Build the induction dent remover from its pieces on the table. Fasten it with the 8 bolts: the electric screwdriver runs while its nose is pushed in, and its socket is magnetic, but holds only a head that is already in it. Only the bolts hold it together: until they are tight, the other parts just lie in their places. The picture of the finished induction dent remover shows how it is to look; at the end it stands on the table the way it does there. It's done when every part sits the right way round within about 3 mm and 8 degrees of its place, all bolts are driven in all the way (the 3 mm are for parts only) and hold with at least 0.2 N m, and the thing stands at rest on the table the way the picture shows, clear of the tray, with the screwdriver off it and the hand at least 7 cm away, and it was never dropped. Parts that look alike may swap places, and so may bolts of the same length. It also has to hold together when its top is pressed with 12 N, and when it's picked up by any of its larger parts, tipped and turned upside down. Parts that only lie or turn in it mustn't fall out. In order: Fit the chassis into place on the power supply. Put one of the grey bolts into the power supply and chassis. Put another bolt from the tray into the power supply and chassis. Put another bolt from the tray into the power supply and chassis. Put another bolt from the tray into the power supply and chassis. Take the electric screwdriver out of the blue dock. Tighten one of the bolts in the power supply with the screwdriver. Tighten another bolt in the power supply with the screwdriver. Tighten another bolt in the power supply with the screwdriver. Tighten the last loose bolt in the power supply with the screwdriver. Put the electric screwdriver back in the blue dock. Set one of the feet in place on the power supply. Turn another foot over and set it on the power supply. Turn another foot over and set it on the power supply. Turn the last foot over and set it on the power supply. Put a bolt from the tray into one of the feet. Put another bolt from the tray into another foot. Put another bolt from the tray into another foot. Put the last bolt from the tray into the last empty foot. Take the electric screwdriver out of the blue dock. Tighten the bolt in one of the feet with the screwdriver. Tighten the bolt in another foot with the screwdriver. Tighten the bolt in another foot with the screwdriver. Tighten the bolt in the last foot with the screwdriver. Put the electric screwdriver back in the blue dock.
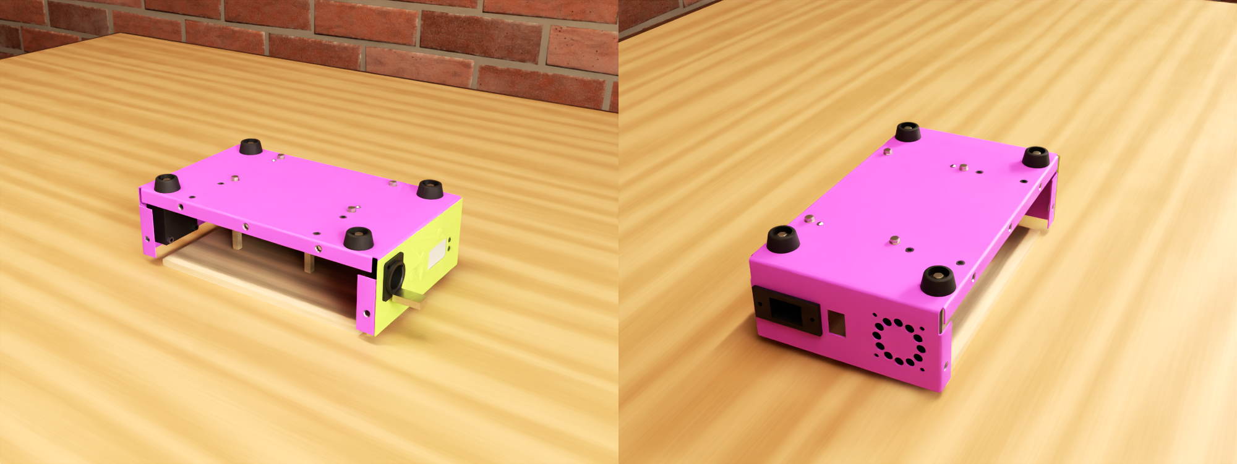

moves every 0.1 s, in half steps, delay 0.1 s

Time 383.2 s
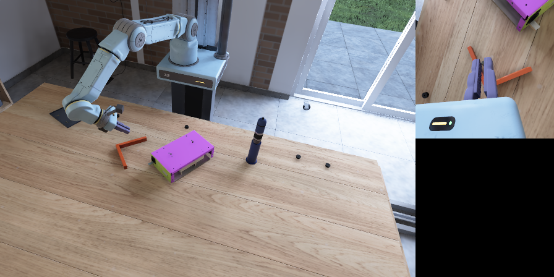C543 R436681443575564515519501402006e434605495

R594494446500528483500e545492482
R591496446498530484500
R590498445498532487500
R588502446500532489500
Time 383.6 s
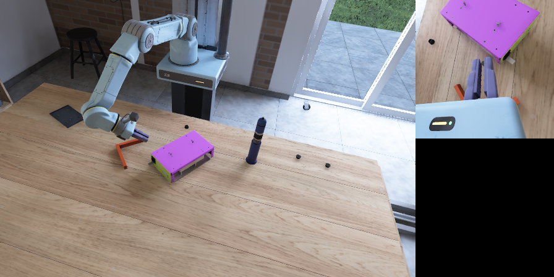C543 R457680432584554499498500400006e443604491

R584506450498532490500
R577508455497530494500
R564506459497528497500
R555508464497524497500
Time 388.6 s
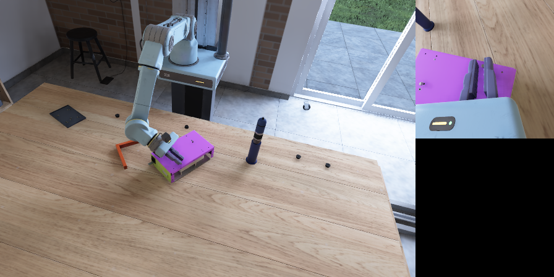C543 R488686412581545462457500409011e461604486

hold
hold
hold
hold
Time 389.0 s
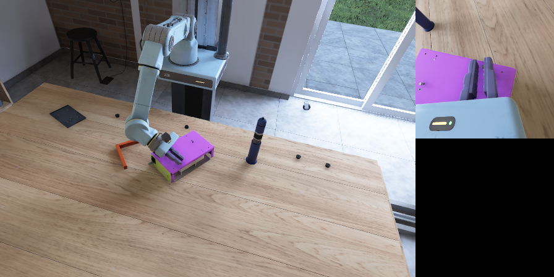C543 R488686412581545462457500410011e461605486

hold
hold
hold
hold
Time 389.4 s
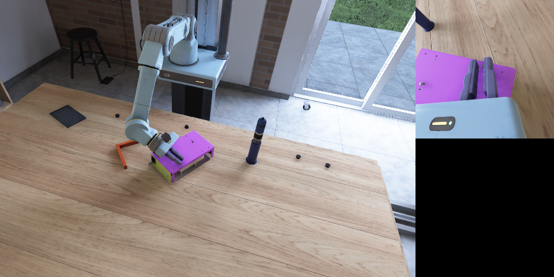C543 R488686412581545462457500410011e461605486

hold
hold
hold
hold
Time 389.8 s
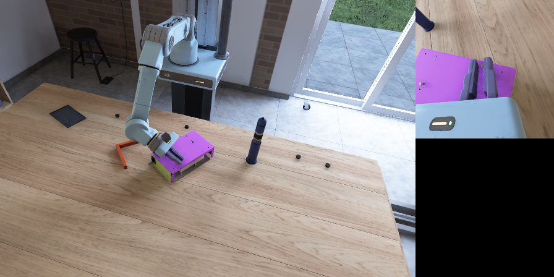C543 R488686412581545462457500410011e461605486

hold
hold
hold
hold
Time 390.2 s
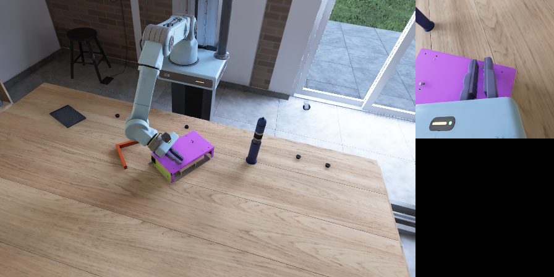C543 R488686412581545462457500410011e461605486

R499498501
R493492504501496501500
R485484510501492504500
R471482519503484508500e496488504
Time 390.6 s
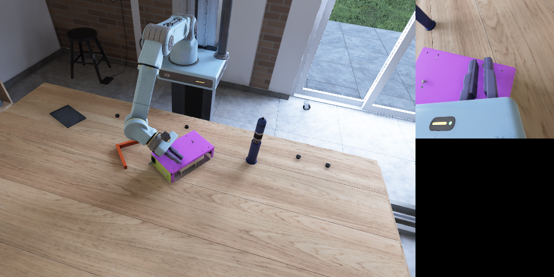C543 R487685413581546464459500409011e461604486

R459484528504478513500
R447488535505472515500
R433490544505464518500
R422494549505458521500
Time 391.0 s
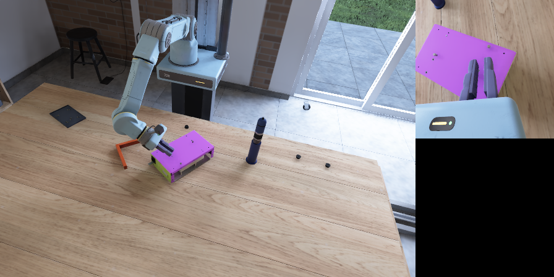C543 R477682419581555480476499403011e459601487

R415496554503454525500
R408498558502452527500
R408500558499452527500
R406502557496452527500
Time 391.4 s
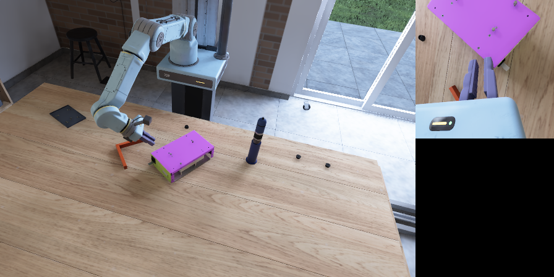C543 R456681433570571510514500401011e450601489

R406502557493452527500
R405504555492452526500
R403504554491452524500
R405504553488452524500
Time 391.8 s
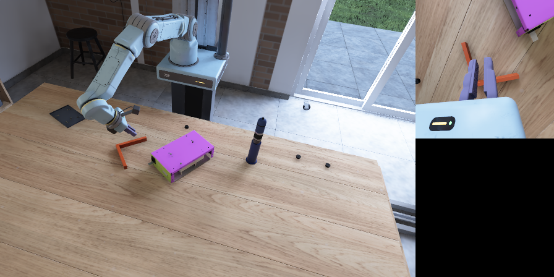C543 R437681443551583525544500410011e447599491

R407504550486452523500e495470511
R407504550483452523500
R406506548481452520500
R402506550479452519500
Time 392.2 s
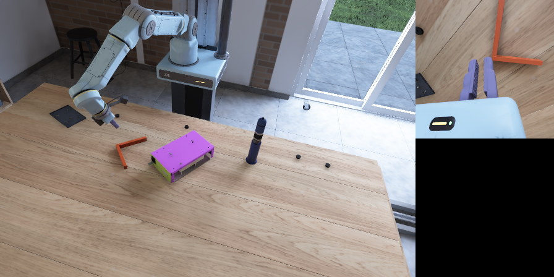C543 R414682455524593528576500435011e443590496

R405508550479452516500
R407508547478452515500
R407508547476452513500
R410510547475454509500
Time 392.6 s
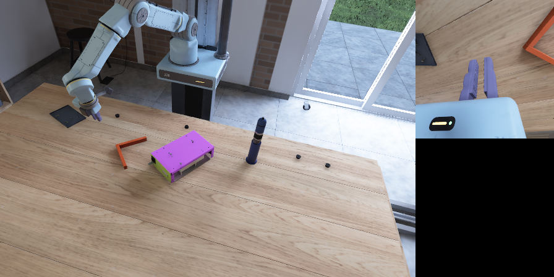C543 R394684465506598517594501465011e434583503

R407512547473452508500
R410514544473454505500
R417514542475456503500
R421516541476460502500
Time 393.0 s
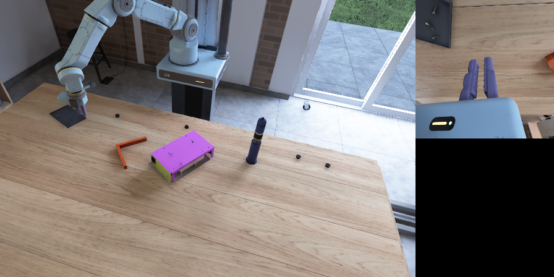C543 R375687475499600498600501500011e418580517

R431518537479464499500
R440520531480466498500
R450520526483472497500
R459520522487478496500
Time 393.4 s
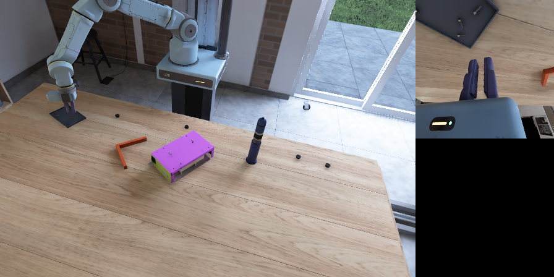C543 R363690481502599486597501523011e406583528

R469520517490484496500
R480522512493490499500
R489520506496494499500
R496512501
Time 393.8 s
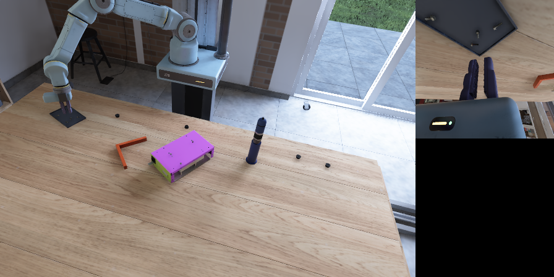C543 R357695485506598480594501533011e397589536

hold
R500500500
hold
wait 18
R501502501500502500500
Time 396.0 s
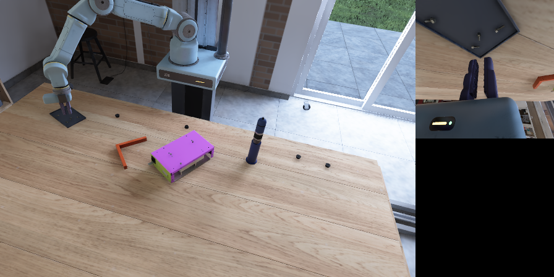C543 R356696485507598479594501534011e396590537

R499508507500510500500
R497514511500518500500
R496522516500524500500
R496526516500526500500
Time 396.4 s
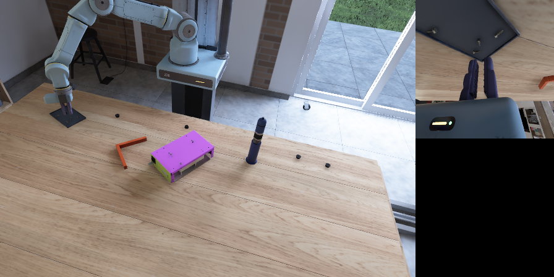C543 R356698487505598479597501525011e396590537

R495528514500522500500
R496526510500514500500
R499524507500508500500
R499518504
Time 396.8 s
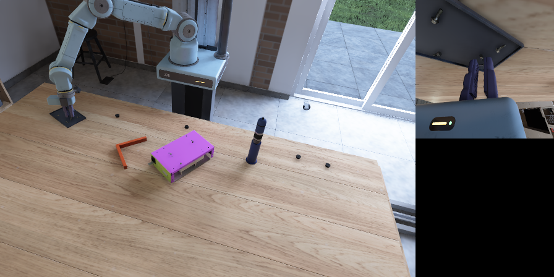C543 R355705489502598478599501510011e395594537

R500514503
R499510501
R500506500
hold
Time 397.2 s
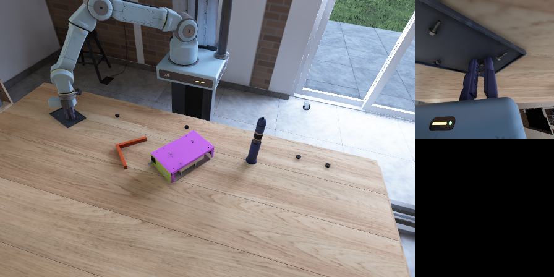C543 R355707490502598478599501510011e394595537

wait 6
R500502500500500500489
hold
hold
hold
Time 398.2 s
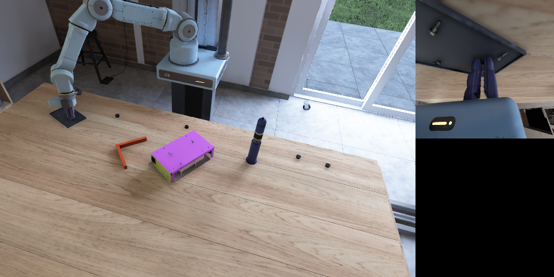C543 R355707490501598478600501510006e394595537

hold
hold
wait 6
R500496500
R500486500
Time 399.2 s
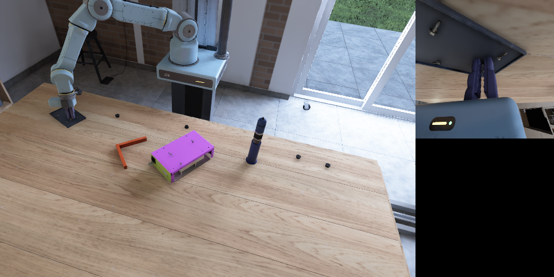C543 R355707490501598478600501510006e394595537

R501476499
R501468499500498500500
R503462497500496500500
R507454498500494500500
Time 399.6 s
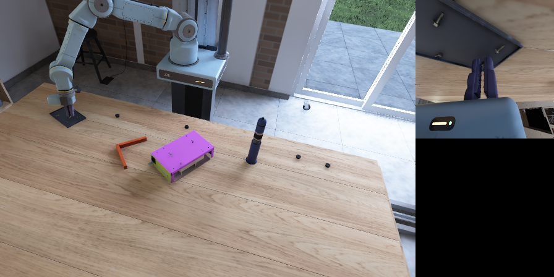C543 R355702490501598478599501510006e395592537

R511446497500492500500
R515442495501488501500
R524438493503480500500
R532434490501474499500
